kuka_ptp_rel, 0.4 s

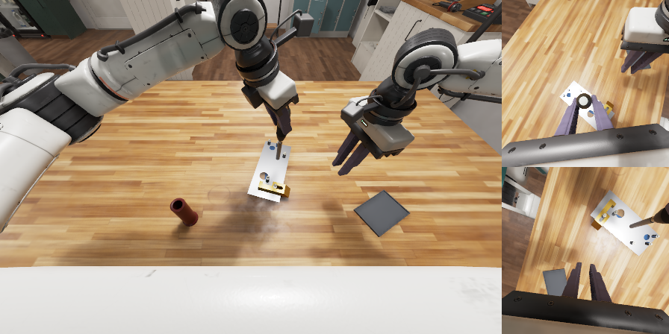R joints 107 56 -105 117 -82 85 136, 399 -241 162, 0 0 -100, 97 23 0, 20. L joints 84 13 -70 94 76 -84 19, 485 -82 231, 23 -37 -90, -86 -50 -1, 30. Torso joints 329. Base. Head 0 55. Camera 142 0 527, 57 0 -82, 0 -100 0

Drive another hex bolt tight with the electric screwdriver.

R: PTP_REL {A1 -0.28, A2 0.01, A3 -0.18, A4 0.01, A5 -0.31, A6 -0.31, A7 0.00}
L: PTP_REL {A1 -3.31, A2 8.51, A3 -0.04, A4 15.82, A5 -1.60, A6 0.78, A7 6.78}
L: GRIP(0.0)
SET_torso({t1 2.5})
